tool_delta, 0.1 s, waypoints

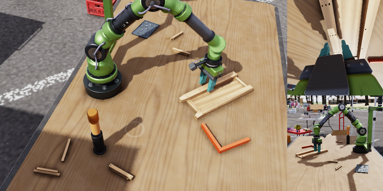R 281 849 834, 0 100 0, 52 0 -85, 42. Camera 888, 1 74 67, 100 -1 0

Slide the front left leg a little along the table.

R501500506500500500500
